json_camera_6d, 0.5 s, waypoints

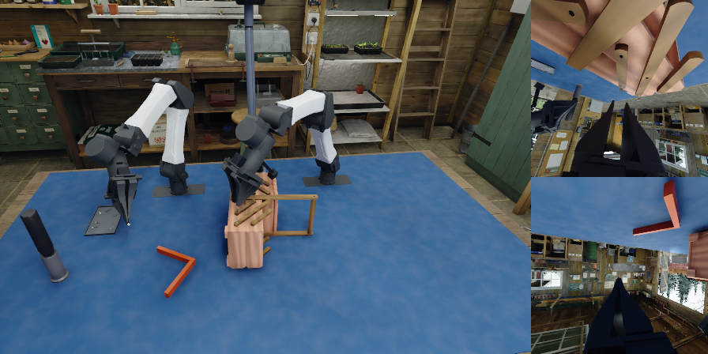R -379 118 878, 42 79 -46, 80 -8 59, 1. L -77 66 888, -55 84 4, 63 44 -64, 18. Camera 744, 2 -83 -55
{"right": {"position": [-0.379, 0.118, 0.878], "rotation": [-0.431, 0.613, 0.662, 0.800, -0.079, 0.595], "gripper": 0.001}, "left": {"position": [-0.077, 0.066, 0.888], "rotation": [0.553, 0.328, 0.766, 0.628, 0.440, -0.642], "gripper": 0.018}}

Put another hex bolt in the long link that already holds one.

{"right": {"position": [-0.235, 0.062, 0.836], "rotation": [-0.386, 0.876, 0.290, 0.516, -0.056, 0.855], "gripper": 0.000}, "left": {"position": [-0.078, 0.007, 0.860], "rotation": [0.568, 0.609, 0.554, 0.329, 0.448, -0.831], "gripper": 0.015}}
